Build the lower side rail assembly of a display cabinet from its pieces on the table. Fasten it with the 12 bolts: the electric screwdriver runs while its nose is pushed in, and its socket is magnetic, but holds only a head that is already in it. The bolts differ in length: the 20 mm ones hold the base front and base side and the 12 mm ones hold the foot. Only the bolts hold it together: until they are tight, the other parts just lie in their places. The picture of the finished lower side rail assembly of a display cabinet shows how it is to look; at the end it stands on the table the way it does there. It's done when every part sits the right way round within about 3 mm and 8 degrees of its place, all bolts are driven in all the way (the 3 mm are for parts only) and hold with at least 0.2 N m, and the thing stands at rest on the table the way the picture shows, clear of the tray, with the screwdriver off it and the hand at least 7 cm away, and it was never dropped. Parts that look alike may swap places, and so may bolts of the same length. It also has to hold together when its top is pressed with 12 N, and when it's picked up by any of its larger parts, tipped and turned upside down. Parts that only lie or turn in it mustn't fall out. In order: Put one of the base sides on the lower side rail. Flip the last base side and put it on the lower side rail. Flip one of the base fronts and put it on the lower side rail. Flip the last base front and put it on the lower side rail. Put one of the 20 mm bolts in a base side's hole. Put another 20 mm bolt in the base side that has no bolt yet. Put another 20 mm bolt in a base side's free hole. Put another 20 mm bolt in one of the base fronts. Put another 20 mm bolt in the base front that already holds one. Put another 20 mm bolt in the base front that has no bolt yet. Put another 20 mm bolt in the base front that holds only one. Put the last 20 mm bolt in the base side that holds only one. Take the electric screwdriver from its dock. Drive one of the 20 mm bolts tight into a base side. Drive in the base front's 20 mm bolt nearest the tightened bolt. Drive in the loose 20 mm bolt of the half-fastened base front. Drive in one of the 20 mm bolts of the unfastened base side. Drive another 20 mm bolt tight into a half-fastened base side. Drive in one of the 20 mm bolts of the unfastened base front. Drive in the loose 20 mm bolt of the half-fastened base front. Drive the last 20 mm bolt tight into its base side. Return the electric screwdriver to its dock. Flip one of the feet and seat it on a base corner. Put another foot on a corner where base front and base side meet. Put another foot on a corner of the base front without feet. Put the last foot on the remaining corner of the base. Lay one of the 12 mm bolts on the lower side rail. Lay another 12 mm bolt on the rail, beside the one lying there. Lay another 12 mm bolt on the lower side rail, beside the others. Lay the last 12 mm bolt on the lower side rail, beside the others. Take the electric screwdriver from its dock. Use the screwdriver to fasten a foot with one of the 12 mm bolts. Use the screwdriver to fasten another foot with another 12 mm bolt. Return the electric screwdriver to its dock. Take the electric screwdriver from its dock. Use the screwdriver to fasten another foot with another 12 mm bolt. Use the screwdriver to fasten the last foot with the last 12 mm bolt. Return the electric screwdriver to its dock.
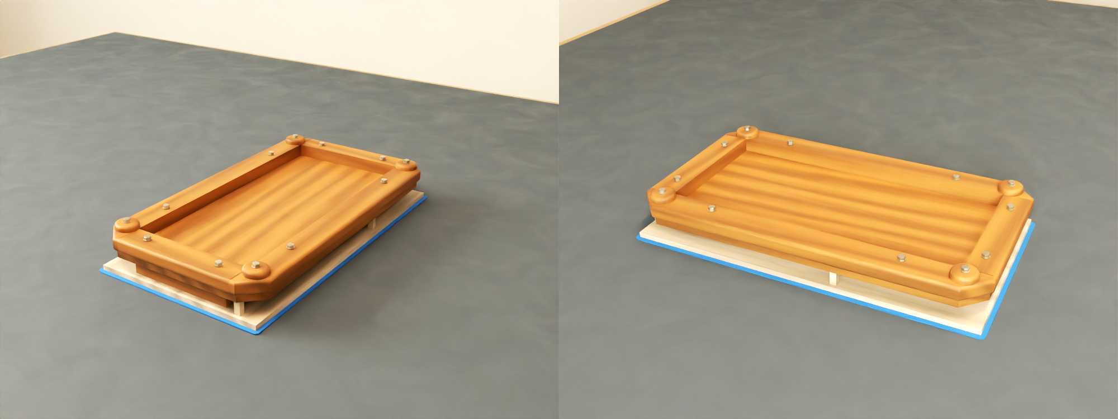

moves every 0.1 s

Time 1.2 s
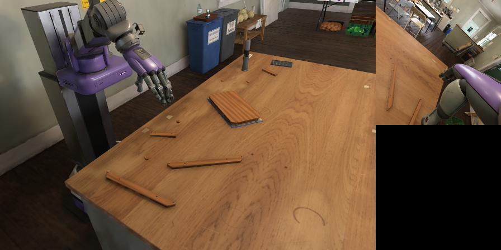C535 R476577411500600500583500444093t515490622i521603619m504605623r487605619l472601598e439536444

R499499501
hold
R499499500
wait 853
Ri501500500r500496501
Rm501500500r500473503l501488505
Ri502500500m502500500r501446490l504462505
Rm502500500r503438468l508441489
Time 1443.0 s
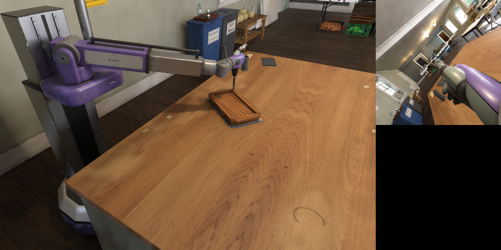C535 R563611588490503599599501510000t564596580i522534571m505532574r489532574l472543577e516608535

hold
hold
hold
hold
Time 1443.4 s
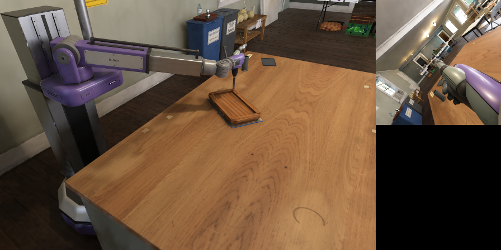C535 R563611588490503599599501510000t564596580i522534571m505532574r489532574l472543577e516608535

hold
hold
hold
hold
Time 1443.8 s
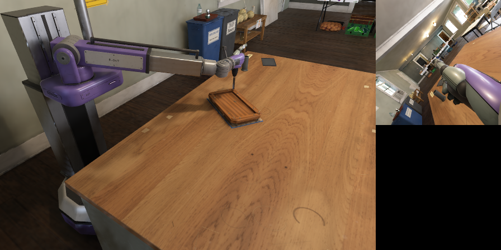C535 R563611588490503599599501510000t564596580i522534571m505532574r489532574l472543577e516608535

hold
hold
hold
hold
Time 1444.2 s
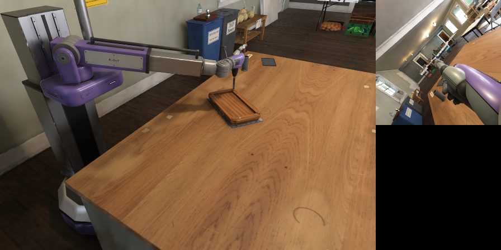C535 R563611588490503599599501510000t564596580i522534571m505532574r489532574l472543577e516608535

hold
hold
hold
hold
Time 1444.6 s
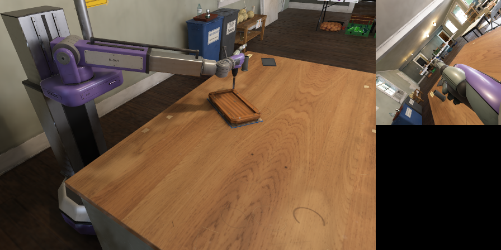C535 R563611588490503599599501510000t564596580i522534571m505532574r489532574l472543577e516608535

hold
hold
R499496499
R498488499501500500500
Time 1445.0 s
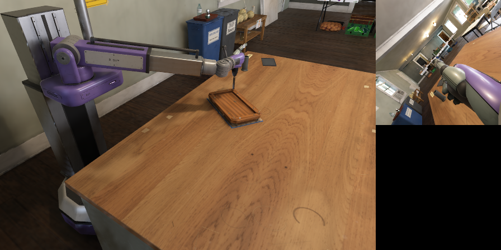C535 R563610588490503599599501510000t564596580i522534571m505532574r489532574l472543577e516608535

R487487497499500494500
R469492494497500483500
R454503490494501475500
R449513489492502471500
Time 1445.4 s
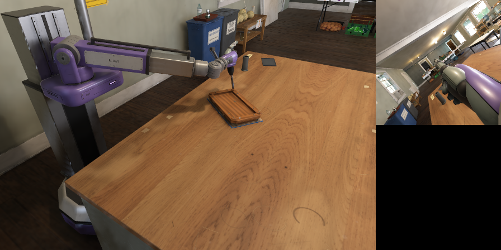C535 R551609585493511599597477510000t563596580i522534571m505532574r489532574l472543576e506608533

R449521489490503469500
R452527490489504468500
R458533490489506468500
R464539491488507469500
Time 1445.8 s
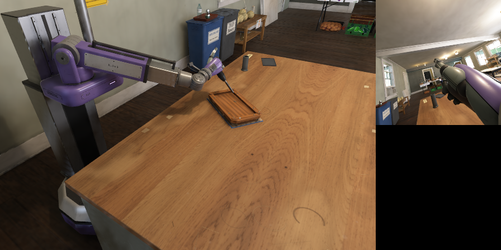C535 R533622581510526596579439509000t563596580i522534571m505532574r489532574l472543576e487619530

R472541493488508471500
R480541494488508475500
R488536496491506482500
R494527498494503490500
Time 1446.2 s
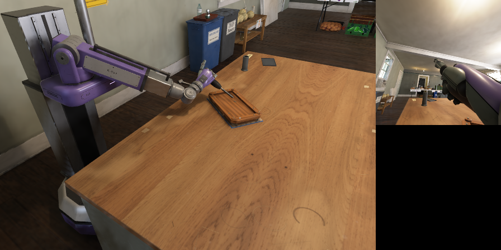C535 R527638579529533590558419511000t563596580i522534571m505532574r489532574l472543576e476634529

R498516499497501496500
R499506499
hold
hold
hold
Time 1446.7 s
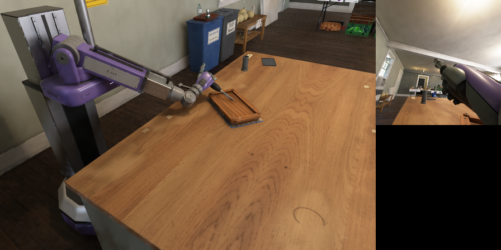C535 R527641579529533590557419511000t563596580i522534571m505532574r489532574l472543576e476638529

hold
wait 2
R499498500498500499500
hold
R499501500498501499500
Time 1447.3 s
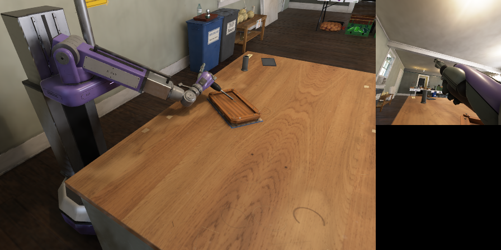C535 R527641579530534589556418512000t563596580i522534571m505532574r489532574l472543576e476638529

R500504500497501498500
R501505499497501498500
R502504498
R503502497
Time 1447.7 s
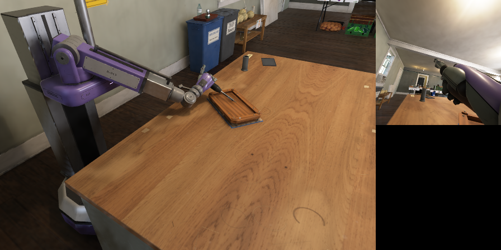C535 R527644578531535588555418513000t563596580i522534571m505532574r489532574l472543576e477639529

R504500497
R506498496
R509498494
R510498493
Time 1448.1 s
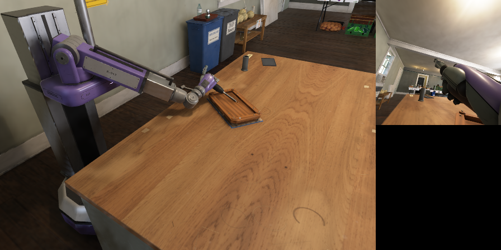C535 R531644577531535588555418513000t563596580i522534571m505532574r489532574l472543576e480640528

R511498493
R510498493
R510499493
R510499494499501500500
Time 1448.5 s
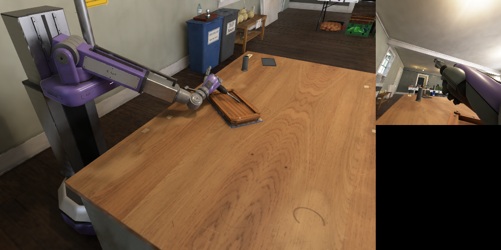C535 R536644574531535588555418513000t563596580i522534571m505532574r489532574l472543576e484640526

R510498496499503500500
R509498499499504499500
R509498501499505499500
R509498503499506500500
